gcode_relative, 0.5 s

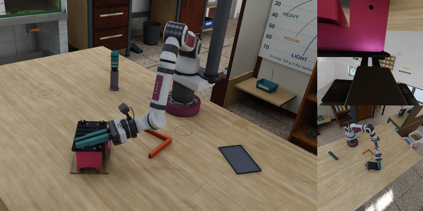R 580 101 118, 90 -39 -21, 40 92 0, 10. Camera 973 785 699, -63 -60 -49, -72 68 9

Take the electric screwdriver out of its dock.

G91 G1 X-25.4 Y-23.9 Z42.4 A6.7 B1.4 C-5.1 S10.1
